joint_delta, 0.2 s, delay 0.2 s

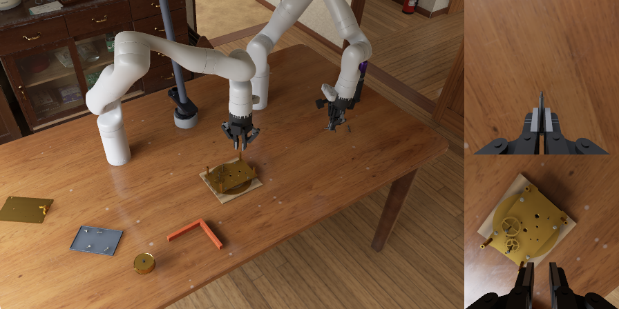R joints 9 44 -60 85 39 73 57, 427 -2 200, 0 0 -100, 76 65 0, 16. L joints -31 31 -19 108 4 46 122, 446 414 114, -3 -13 -99, -93 36 -1, 4. Camera 1343 -610 1194, -61 39 -69, 53 85 0

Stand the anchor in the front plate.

R630574483336550595664500 L437606400435357624569496
